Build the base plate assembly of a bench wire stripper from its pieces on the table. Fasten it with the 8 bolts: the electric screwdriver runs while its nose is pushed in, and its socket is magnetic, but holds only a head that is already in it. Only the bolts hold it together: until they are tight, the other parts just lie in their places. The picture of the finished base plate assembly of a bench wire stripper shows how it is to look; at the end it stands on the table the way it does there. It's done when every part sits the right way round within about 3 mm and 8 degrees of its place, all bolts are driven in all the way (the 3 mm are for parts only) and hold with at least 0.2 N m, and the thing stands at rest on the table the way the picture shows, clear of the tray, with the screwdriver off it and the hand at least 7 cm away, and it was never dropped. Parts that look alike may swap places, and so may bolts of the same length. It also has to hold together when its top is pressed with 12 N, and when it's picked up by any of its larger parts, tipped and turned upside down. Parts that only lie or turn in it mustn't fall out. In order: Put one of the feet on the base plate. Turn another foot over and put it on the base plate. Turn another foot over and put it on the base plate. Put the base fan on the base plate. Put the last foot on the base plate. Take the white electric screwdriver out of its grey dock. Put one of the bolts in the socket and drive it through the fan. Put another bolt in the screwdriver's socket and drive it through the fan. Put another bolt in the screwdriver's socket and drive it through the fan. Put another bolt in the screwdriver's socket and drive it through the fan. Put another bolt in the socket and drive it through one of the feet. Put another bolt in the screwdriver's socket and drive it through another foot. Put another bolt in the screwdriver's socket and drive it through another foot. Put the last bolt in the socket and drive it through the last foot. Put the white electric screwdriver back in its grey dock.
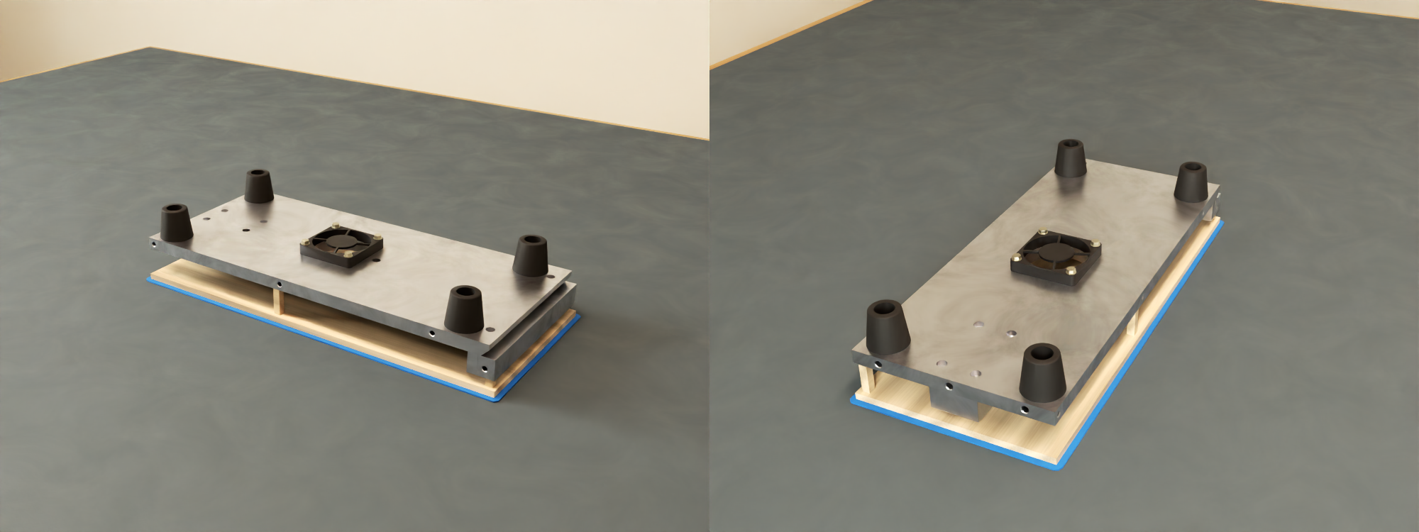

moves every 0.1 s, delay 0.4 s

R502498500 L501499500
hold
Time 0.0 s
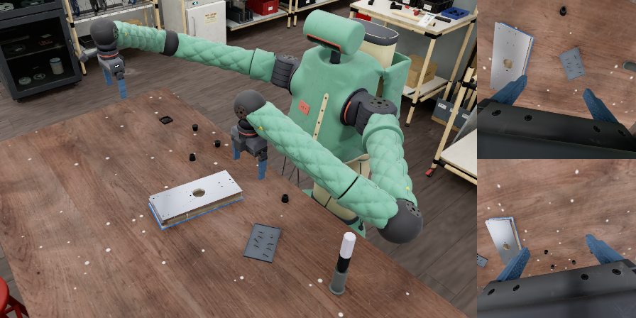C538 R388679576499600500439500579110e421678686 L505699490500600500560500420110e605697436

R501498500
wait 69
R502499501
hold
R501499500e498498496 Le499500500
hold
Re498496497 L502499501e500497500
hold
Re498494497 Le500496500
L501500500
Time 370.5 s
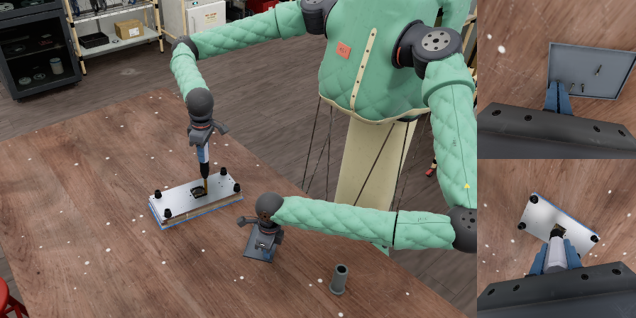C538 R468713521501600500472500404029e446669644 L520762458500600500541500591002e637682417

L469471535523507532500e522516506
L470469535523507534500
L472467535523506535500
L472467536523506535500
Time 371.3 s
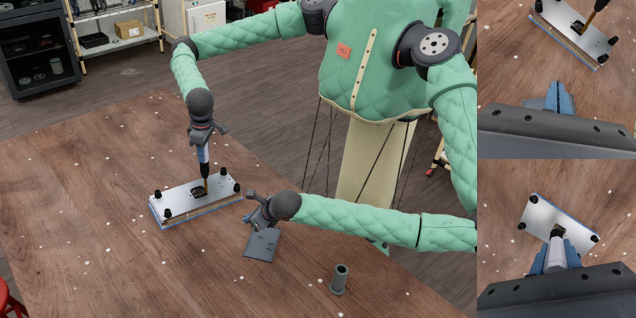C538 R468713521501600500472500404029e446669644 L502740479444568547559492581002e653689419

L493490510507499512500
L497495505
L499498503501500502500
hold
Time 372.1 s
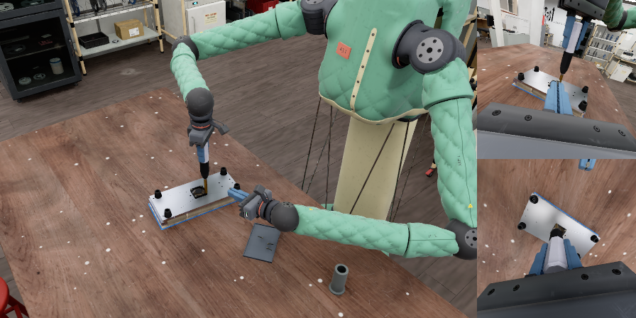C538 R468713521501600500472500404029e446669644 L490726494424513564565501576002e657718439

hold
hold
hold
hold
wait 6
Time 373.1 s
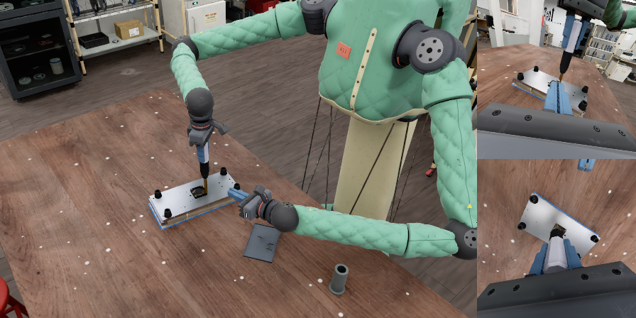C538 R468713521501600500472500404029e446669644 L490726494424513564565501576002e657718439

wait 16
R501501501499500501500
R501499501
R500496501
R500492500
R501487500
R498481497
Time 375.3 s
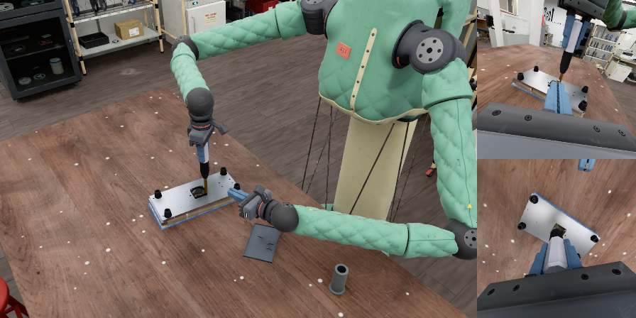C538 R468713521501600499472500404029e446669644 L490726494424513564565501576002e657718439

R493479495
R488484493
R484490492
R484496492
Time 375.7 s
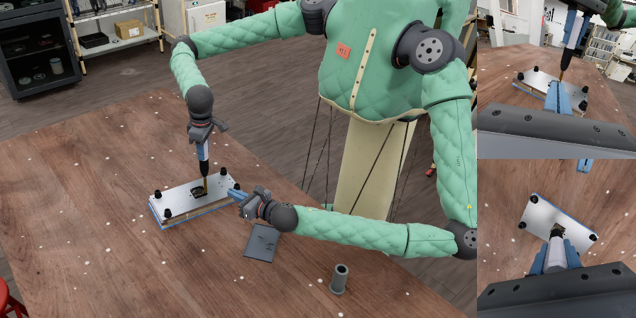C538 R467710521501600499472499404029e446668644 L490726494424513564565501576002e657718439

R488502494
R493504497
R498503499 L501498501
hold
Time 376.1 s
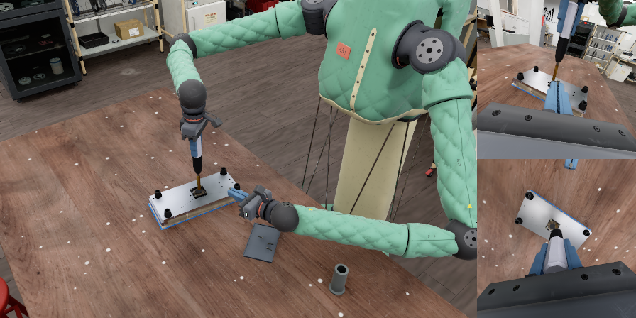C538 R462705517501600499472499404029e445665642 L490726494424513564565501576002e657718439

hold
R501498501
hold
hold
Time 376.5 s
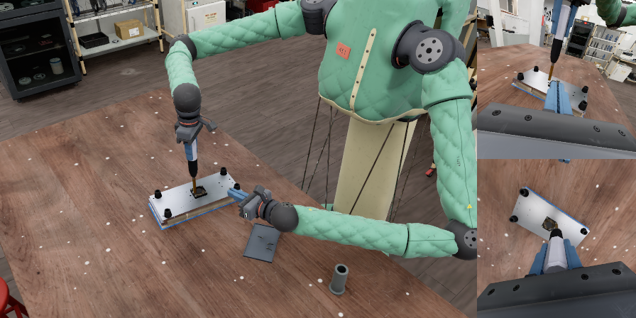C538 R459707516501600499472499404029e445665641 L490726494424513564565501576002e657718439

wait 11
R501498501
R501499502
R502500502
R502501502
R502502502
R501501502
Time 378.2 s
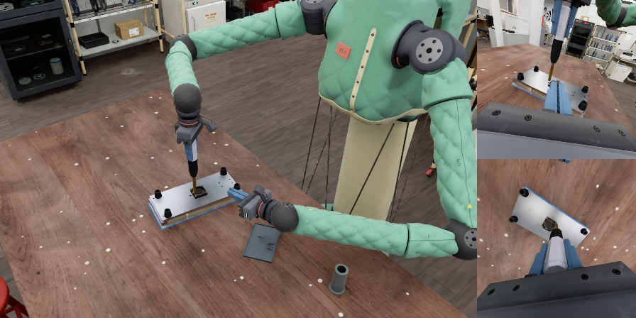C538 R459707516501600499472499404029e445666641 L490726494424513564565501576002e657718439

R500500502
R500500502
hold
hold
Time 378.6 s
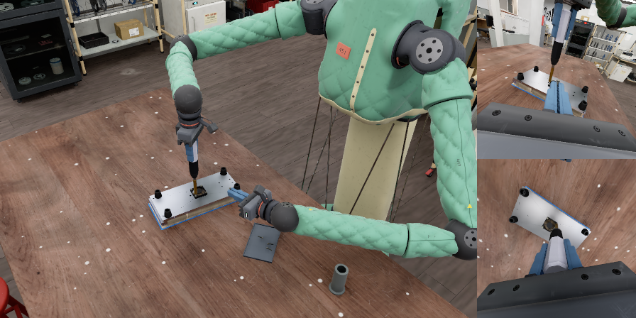C538 R459709517501600499472499404029e445666641 L490726494424513564565501576002e657718439

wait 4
R501500501
R501502501
R501503501
R501503501
